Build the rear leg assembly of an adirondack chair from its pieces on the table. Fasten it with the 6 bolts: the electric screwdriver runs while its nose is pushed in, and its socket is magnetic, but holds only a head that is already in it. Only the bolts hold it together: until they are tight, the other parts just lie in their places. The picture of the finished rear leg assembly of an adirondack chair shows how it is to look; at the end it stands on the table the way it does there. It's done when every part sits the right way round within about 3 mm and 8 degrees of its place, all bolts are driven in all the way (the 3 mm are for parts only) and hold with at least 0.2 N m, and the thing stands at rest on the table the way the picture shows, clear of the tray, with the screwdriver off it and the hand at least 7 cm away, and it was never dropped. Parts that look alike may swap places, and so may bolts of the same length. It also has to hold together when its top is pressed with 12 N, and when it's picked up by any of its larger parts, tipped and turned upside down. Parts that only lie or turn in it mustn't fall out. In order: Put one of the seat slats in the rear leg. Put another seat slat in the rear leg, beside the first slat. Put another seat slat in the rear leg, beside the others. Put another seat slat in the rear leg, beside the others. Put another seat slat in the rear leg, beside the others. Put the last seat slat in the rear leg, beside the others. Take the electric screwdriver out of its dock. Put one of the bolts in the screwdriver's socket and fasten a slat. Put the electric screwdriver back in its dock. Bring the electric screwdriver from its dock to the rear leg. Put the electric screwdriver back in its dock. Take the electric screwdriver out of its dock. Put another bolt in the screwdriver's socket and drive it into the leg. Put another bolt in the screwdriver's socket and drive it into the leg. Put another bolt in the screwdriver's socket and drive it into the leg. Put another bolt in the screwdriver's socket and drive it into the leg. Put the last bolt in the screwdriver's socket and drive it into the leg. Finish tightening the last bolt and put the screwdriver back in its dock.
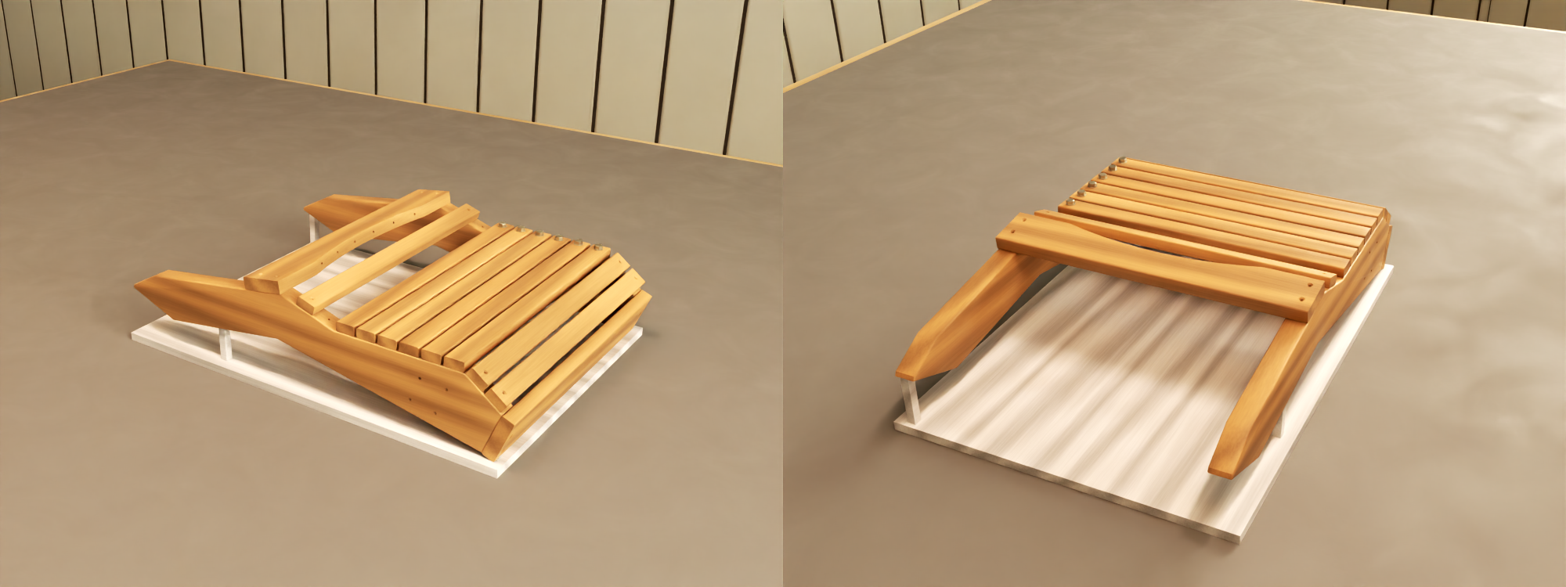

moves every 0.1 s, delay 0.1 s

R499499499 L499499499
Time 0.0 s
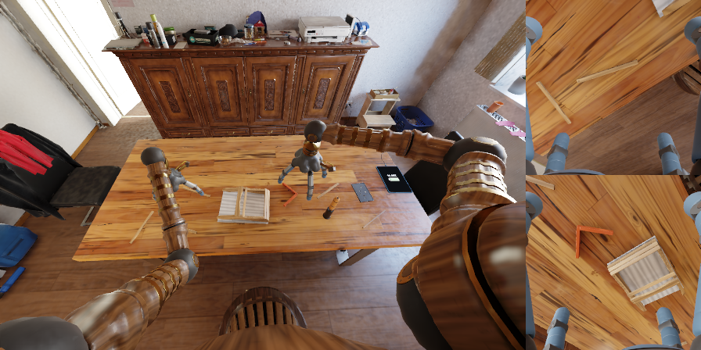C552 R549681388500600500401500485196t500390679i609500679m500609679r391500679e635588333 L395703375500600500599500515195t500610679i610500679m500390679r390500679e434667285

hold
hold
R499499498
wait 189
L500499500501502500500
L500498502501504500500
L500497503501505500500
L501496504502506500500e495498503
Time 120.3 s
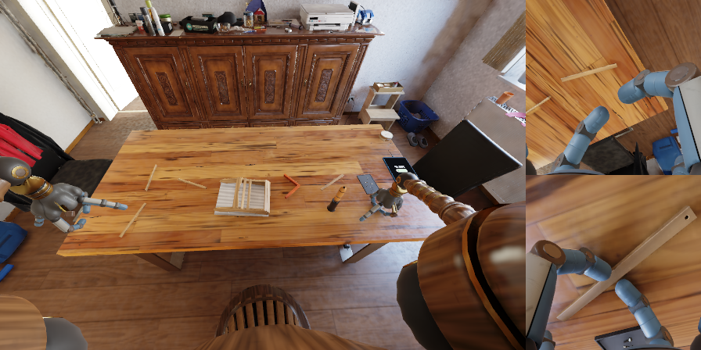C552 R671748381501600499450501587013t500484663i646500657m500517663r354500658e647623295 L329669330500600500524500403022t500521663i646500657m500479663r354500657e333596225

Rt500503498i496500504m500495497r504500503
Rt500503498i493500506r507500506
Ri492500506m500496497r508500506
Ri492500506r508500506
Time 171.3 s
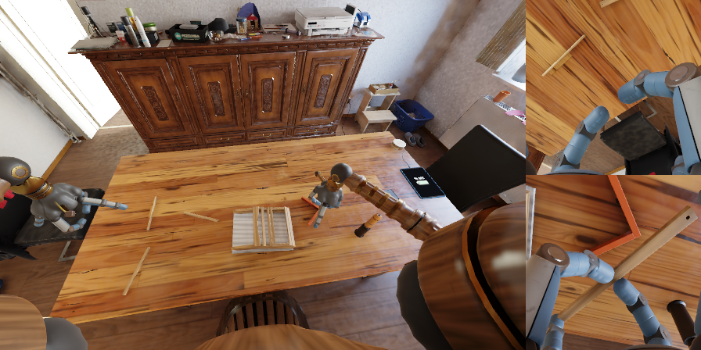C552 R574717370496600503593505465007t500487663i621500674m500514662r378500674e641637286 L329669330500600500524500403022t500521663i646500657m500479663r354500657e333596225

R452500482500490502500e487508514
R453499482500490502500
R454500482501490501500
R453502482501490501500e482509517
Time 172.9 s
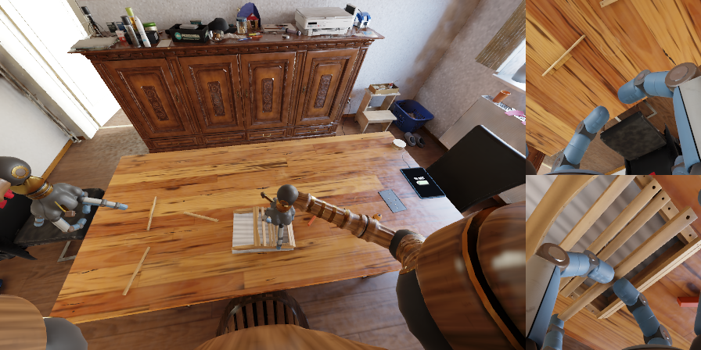C552 R518722349491599506599509506007t500487663i621500674m500514662r378500674e618652298 L329669330500600500524500403022t500521663i646500657m500479663r354500657e333596225

hold
hold
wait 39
R501501500
R500504501
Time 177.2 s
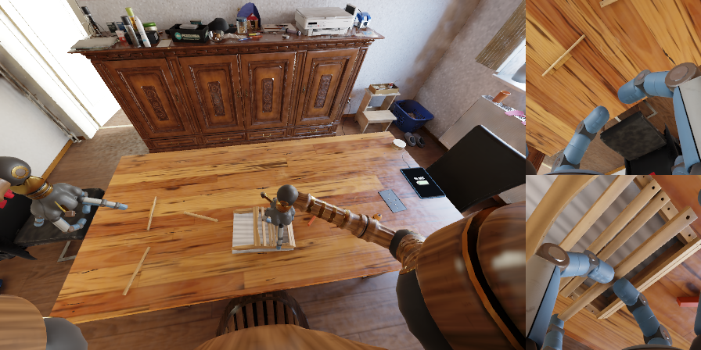C552 R518722349491599506599509506007t500487663i621500674m500514662r378500674e618652298 L329669330500600500524500403022t500521663i646500657m500479663r354500657e333596225

R500507501
R500509500
R500510499
R500510499
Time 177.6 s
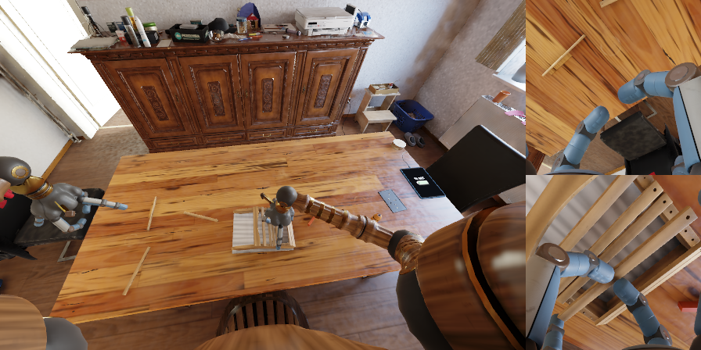C552 R518725350491599506599508506007t500487663i621500674m500514662r378500674e617653298 L329669330500600500524500403022t500521663i646500657m500479663r354500657e333596225

R501508499
R501505500
R501502500
hold
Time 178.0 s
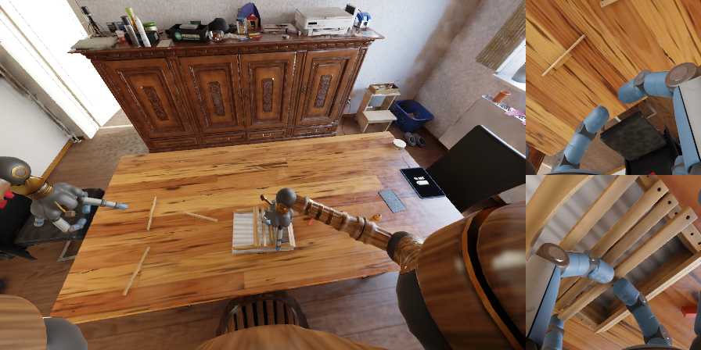C552 R518729350491599506599509506007t500487663i621500674m500514662r378500674e616654297 L329669330500600500524500403022t500521663i646500657m500479663r354500657e333596225

hold
R501500499500499500500
hold
hold
R501499499
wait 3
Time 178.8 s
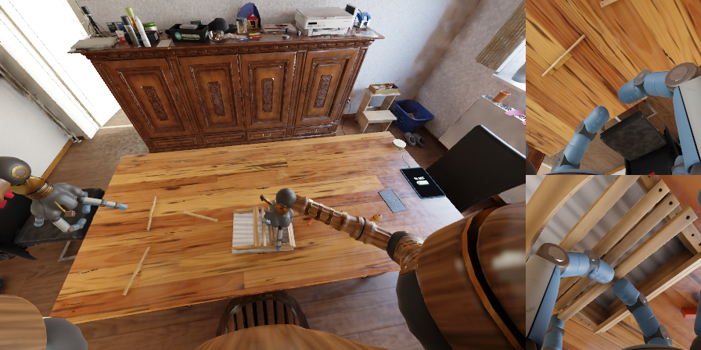C552 R518729350491599506599508507007t500487663i621500674m500514662r378500674e616654297 L329669330500600500524500403022t500521663i646500657m500479663r354500657e333596225

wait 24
R501500499
R501502500
R502503500
R502504500e500499502
R501503499
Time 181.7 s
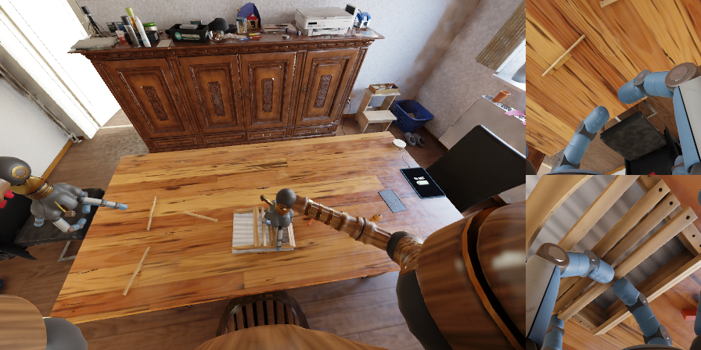C552 R518730350491599506599508507007t500487663i621500674m500514662r378500674e616654297 L329669330500600500524500403022t500521663i646500657m500479663r354500657e333596225

R500502499
R501502499
hold
hold
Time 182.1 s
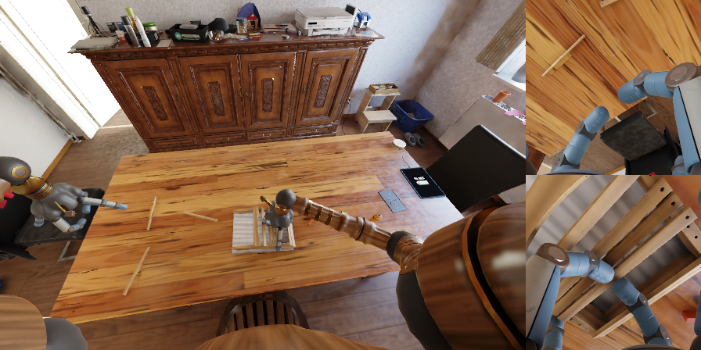C552 R518731350491599506599508507007t500487663i621500674m500514662r378500674e616654297 L329669330500600500524500403022t500521663i646500657m500479663r354500657e333596225

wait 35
Rt500502499m500497498
Rt500501500m500499500
Rt500499500m500501500
Rt500498500m500502500
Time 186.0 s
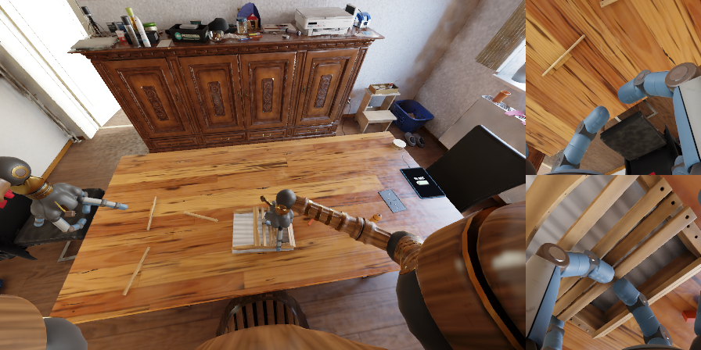C552 R518731350491599506599508507007t500487663i621500674m500514662r378500674e616654297 L329669330500600500524500403022t500521663i646500657m500479663r354500657e333596225

Rt500497500m500503500
Rt500496500i511500494m500503500r489500494
Ri515500491r484500490
Rt500498500i516500490m500502500r484500489
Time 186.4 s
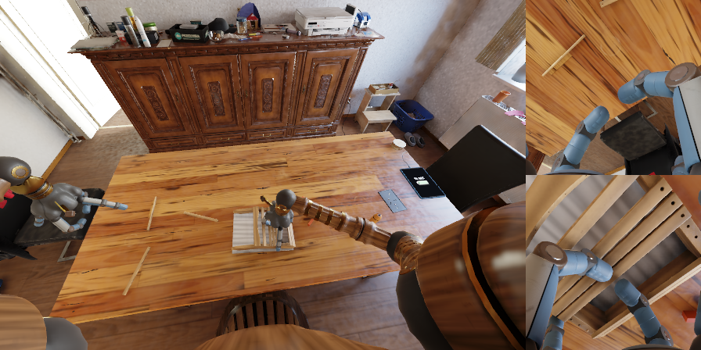C552 R518731350491599506599508507013t500484663i624500673m500516662r376500673e616654297 L329669330500600500524500403022t500521663i646500657m500479663r354500657e333596225

Ri513500490r487500490
Ri510500492r491500493
R501499499r494500495
R501497499i504500497r497500497
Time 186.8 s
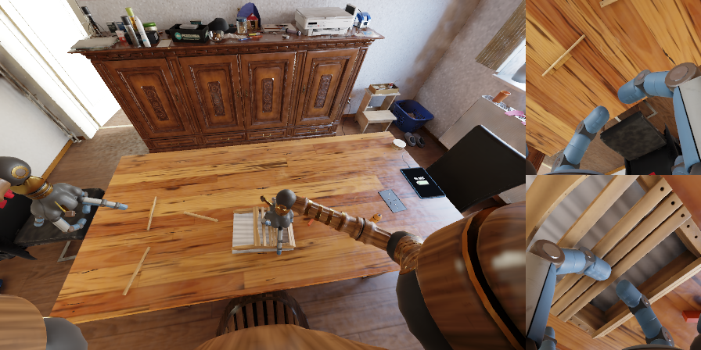C552 R518731350491599506599508507017t500482663i642500661m500518662r358500660e616654297 L329669330500600500524500403022t500521663i646500657m500479663r354500657e333596225

R501493501t500497500m500502500
R500487506498500497500
R500483510497500494500
R499484511497500494500r499500500e485496525
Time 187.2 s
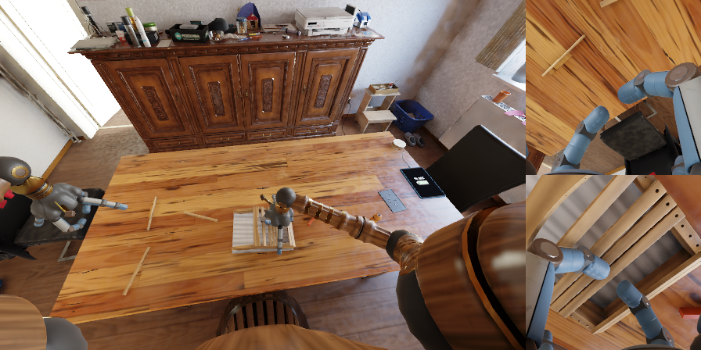C552 R518728352493600505600507507020t500480663i646500658m500520662r355500658e615653299 L329669330500600500524500403022t500521663i646500657m500479663r354500657e333596226

R499488509497500495500
R500494504
R501498501500500499500
hold
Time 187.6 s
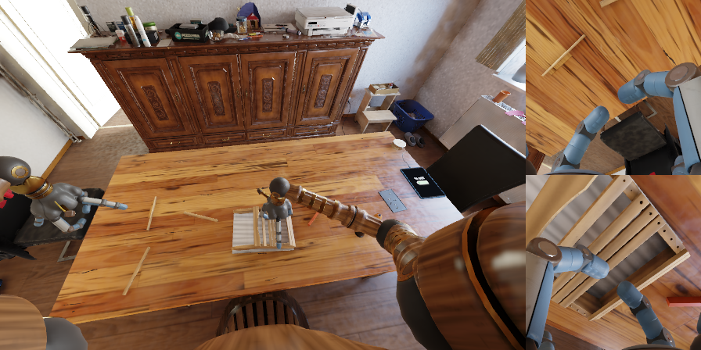C552 R518723355500600500600500507022t500479663i646500658m500520663r354500657e611652307 L329669330500600500524500403022t500521663i646500657m500479663r354500657e334596225

hold
hold
R501500499
hold
hold
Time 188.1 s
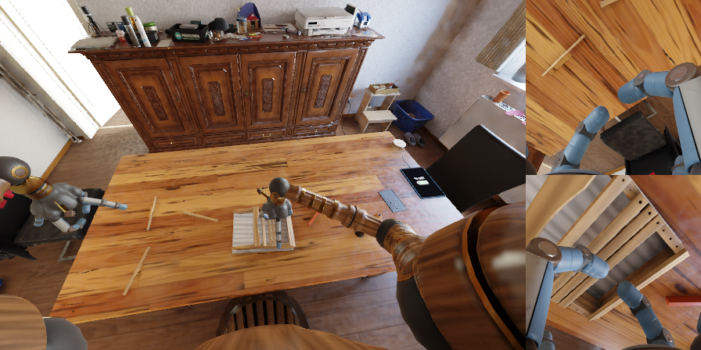C552 R518723355500600501600499507022t500479663i646500658m500520663r354500658e610652307 L329669330500600500524500403022t500521663i646500657m500479663r354500657e333596225

hold
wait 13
R501496500
R502488502
R502478506
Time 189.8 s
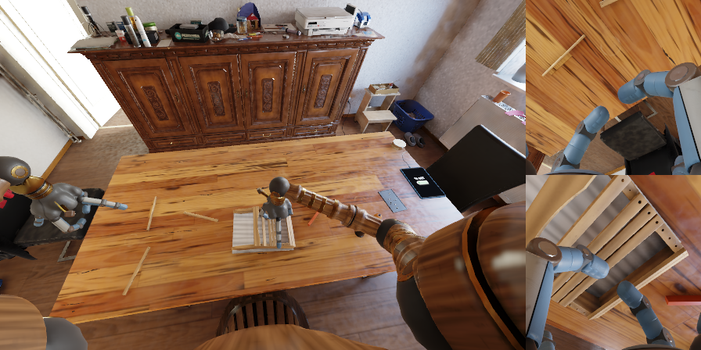C552 R518722355500600501600500507022t500479663i646500658m500520663r354500658e610652307 L329669330500600500524500403022t500521663i646500657m500479663r354500657e333596225

R501468510e498491515
R500465515502500500500
R499469521505500500500
R499477528509500500500e499490515
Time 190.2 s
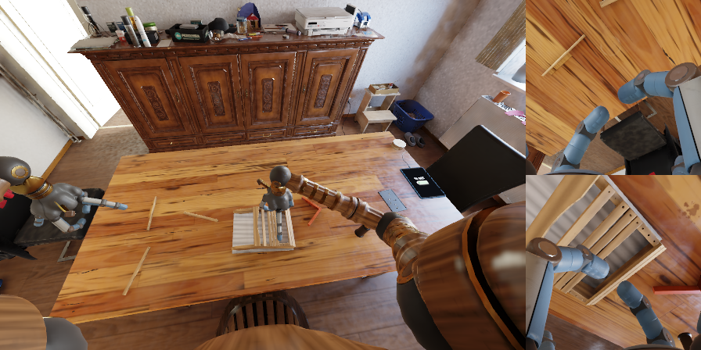C552 R517708361500600503600500507022t500479663i646500658m500520663r354500658e610649312 L329669330500600500524500403022t500521663i646500657m500479663r354500657e333596225

R500485535514500501500
R499491540517500501500e502492509
R499493541518500501500
R498494542518500502500
